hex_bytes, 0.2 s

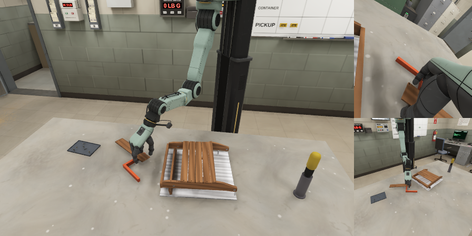R -177 734 820, 0 100 0, -73 1 -68, 43, tips 19 14 149, 19 98 150, 8 53 89, -14 49 80. Base. Camera 768, -1 53 85, 100 1 0

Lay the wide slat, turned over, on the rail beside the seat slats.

800800800800800800B0D7FF8588008007CA800800800800800800800800800800
